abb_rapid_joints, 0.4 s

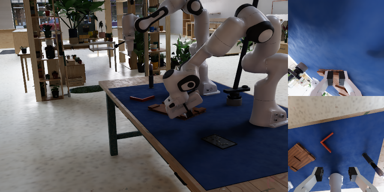R joints 0 -1 -10 120 0 61 0, 591 -454 330, 0 0 -100, -17 -99 0, 50. L joints -50 39 57 132 -23 57 -73, 468 255 74, -48 -14 -87, 87 -20 -45, 11. Camera 1181 1678 610, -30 -92 -26, -95 32 -3
T_ROB_R: MoveAbsJ [0.0,-1.3,-9.9,120.4,-0.1,61.0,-0.3], vmax, fine, tool0;
T_ROB_R: g_MoveTo 50.1;
T_ROB_L: MoveAbsJ [-49.9,38.6,57.0,132.0,-23.5,56.8,-72.8], vmax, fine, tool0;
T_ROB_L: g_MoveTo 11.2;

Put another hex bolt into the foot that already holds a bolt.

T_ROB_L: MoveAbsJ [-40.5,30.7,44.4,129.7,-32.8,65.1,-55.5], vmax, fine, tool0;
